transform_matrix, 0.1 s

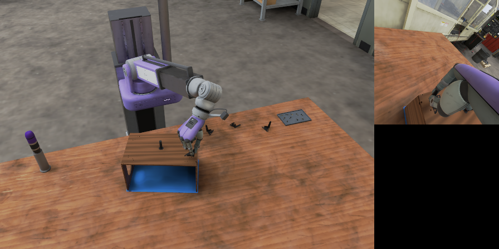R 781 69 216, 7 4 -100, 39 -92 -1, 0, tips 16 40 121, 17 56 121, 7 32 70, -8 28 64, -17 31 56. Base. Camera 1567 -169 1031, -74 20 -64, 29 96 -3
matrix: 0.919 0.389 0.068 0.781 0.387 -0.921 0.040 0.069 0.078 -0.010 -0.997 0.216; gripper: 0.000; thumb: 0.016 0.040 0.121; index: 0.017 0.056 0.121; middle: 0.007 0.032 0.070; ring: -0.008 0.028 0.064; little: -0.017 0.031 0.056
base: 0.000 0.000 0.000

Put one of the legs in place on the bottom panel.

matrix: 0.928 0.364 0.077 0.783 0.363 -0.931 0.034 0.062 0.084 -0.004 -0.996 0.205; thumb: 0.017 0.051 0.116; index: 0.019 0.047 0.118; ring: -0.008 0.029 0.063; little: -0.016 0.031 0.057
